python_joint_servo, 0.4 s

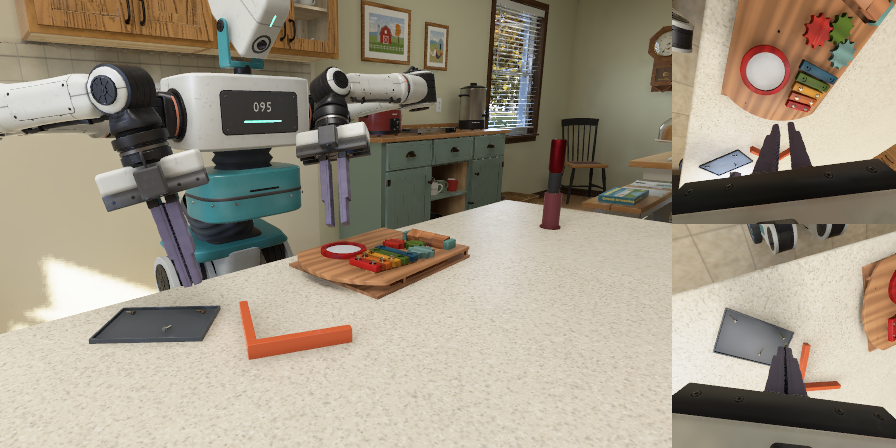R joints 90 71 -84 106 -85 82 -118, 463 -327 69, 15 18 -97, 43 87 23, 2. L joints 99 16 -91 105 -105 71 -143, 480 -66 109, 39 -29 -87, 79 60 16, 15. Torso joints 226. Base. Camera 1026 -543 283, -73 63 -25, 66 75 -2
right.servo_j([1.564, 1.247, -1.468, 1.858, -1.486, 1.435, -2.066])
right.gripper.move(0.002)
left.servo_j([1.727, 0.283, -1.593, 1.829, -1.838, 1.246, -2.492])
left.gripper.move(0.015)
torso.move(0.226)
base.move(0.000, 0.000, 0.000)

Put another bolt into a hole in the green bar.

right.servo_j([1.483, 1.053, -1.442, 1.431, -0.955, 1.490, -2.092])
right.gripper.move(0.003)
left.servo_j([1.809, 0.071, -1.605, 1.815, -1.909, 1.317, -2.446])
left.gripper.move(0.014)
